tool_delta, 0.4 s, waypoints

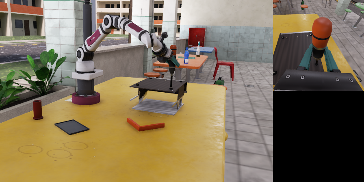R 198 163 1303, 55 50 67, 78 -1 -63, 34. Camera 1193, 1 23 97, 100 -3 0

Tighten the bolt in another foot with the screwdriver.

R498500501499499501468
